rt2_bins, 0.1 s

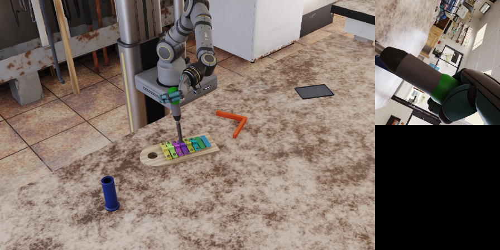R 460 -365 256, -46 -84 -28, 84 -51 17, 0, tips 12 36 101, 17 40 103, 4 36 101. Base. Camera 1393 -1051 967, -62 53 -58, 66 75 -3

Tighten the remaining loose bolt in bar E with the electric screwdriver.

0 127 127 123 129 127 128 255 128 128 128 128 128 128 128 128 128 128 128 128
